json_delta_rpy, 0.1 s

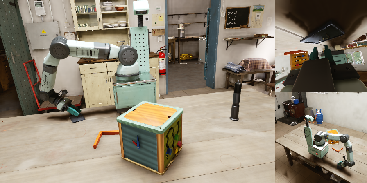R -6 -368 43, 19 77 -61, -97 23 0, 24. Camera 1130 -139 536, -94 14 -33, 16 98 -6

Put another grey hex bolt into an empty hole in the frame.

{"arm": {"position": {"x": 0.1, "y": 0.0, "z": 0.0}}}
